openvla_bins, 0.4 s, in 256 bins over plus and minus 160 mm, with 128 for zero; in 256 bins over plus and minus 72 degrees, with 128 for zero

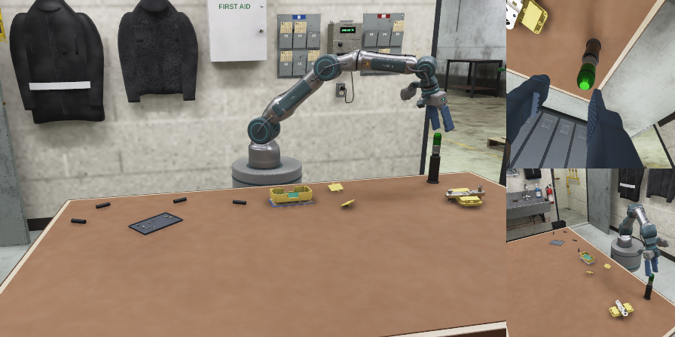R 739 -169 1653, 34 87 37, -31 -27 91, 57. Base. Camera 550, -2 -96 -28

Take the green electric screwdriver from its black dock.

125 156 140 128 128 128 162 128 128 128
